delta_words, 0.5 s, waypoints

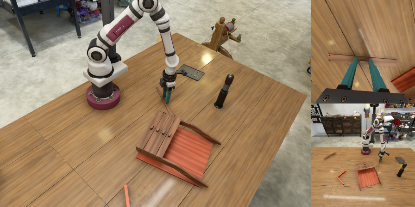R 121 809 818, 0 100 0, 33 0 -94, 34. Camera 829, 6 72 69, 100 -8 0

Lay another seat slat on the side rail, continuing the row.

R down 1 tipaway 0 close 25
